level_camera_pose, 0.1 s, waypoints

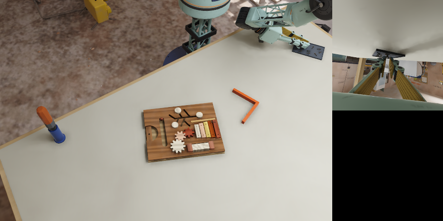R 686 1071 1114, 92 37 -13, 14 0 99, 13. Base. Camera 1103, -1 83 55, 100 1 0
R672768528592537487514500599013 B500500500

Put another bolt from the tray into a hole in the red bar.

hold
